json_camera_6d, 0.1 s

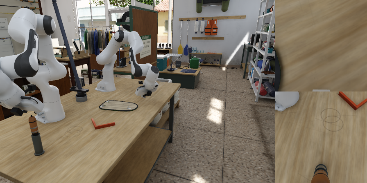R -515 94 900, 16 59 79, 97 7 -24, 56. L 56 33 1579, -26 71 66, 81 -21 55, 21. Camera 605, -2 -95 -32
{"right": {"position": [-0.515, 0.094, 0.900], "rotation": [0.196, -0.802, 0.564, 0.968, 0.065, -0.244], "gripper": 0.056}, "left": {"position": [0.056, 0.033, 1.579], "rotation": [-0.523, -0.676, 0.519, 0.811, -0.209, 0.546], "gripper": 0.021}}

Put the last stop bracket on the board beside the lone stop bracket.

{"right": {"position": [-0.515, 0.094, 0.899], "rotation": [0.196, -0.803, 0.563, 0.967, 0.065, -0.245], "gripper": 0.056}, "left": {"position": [0.022, 0.040, 1.547], "rotation": [-0.694, -0.626, 0.356, 0.619, -0.267, 0.738], "gripper": 0.019}}
